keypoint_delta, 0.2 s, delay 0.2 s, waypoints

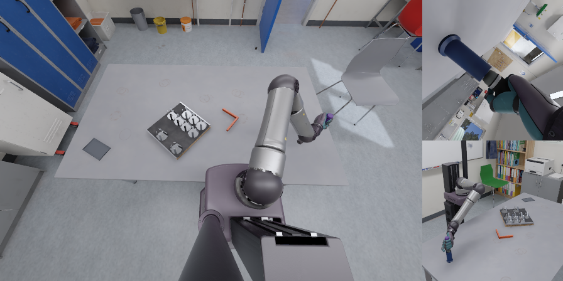R 698 698 427, 100 9 -4, 2 14 99, 0, tips 35 65 102, 20 39 66, 6 37 66, -9 33 62, -22 32 59. Base. Camera 840, 0 91 41, 100 0 0

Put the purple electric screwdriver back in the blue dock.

R499499498499501496499503511t491451524i502531559m499528550r498513541l500503524 B500500500
